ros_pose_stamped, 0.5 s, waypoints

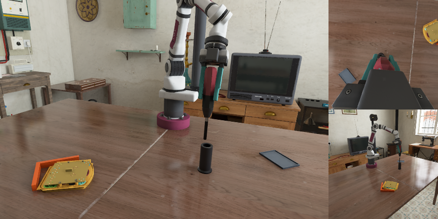R 369 232 258, 36 0 -93, -1 -100 0, 33. Camera 1018 343 416, -89 -34 -30, -37 93 2
pose: {position: {x: 0.3691, y: 0.2321, z: 0.2583}, orientation: {x: 0.983, y: -0.005, z: 0.182, w: 0.001}}
gripper: {position: 0.0334}

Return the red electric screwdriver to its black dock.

pose: {position: {x: 0.3661, y: 0.2381, z: 0.1672}, orientation: {x: 0.984, y: 0.002, z: 0.176, w: -0.002}}
gripper: {position: 0.0000}
